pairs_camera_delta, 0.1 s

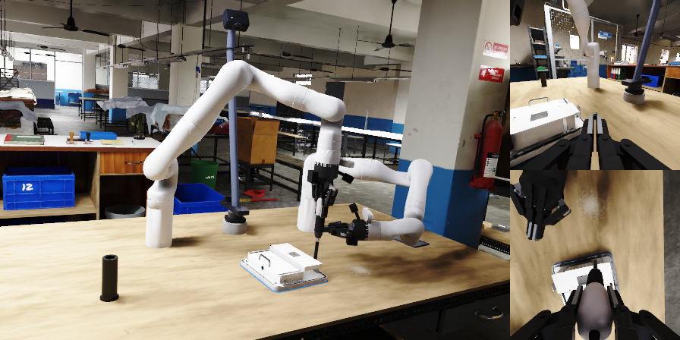R 209 120 1296, -9 98 17, 31 19 -93, 34. L 248 210 1472, -100 -3 3, 4 -17 98, 3. Camera 551, 8 -98 -18

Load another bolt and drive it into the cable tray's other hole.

R: position x=+1 y=-13 z=-2 rotation rx=-0.1 ry=-0.1 rz=+0.2 grip=-34 | L: position x=+0 y=+0 z=+0 grip=+1
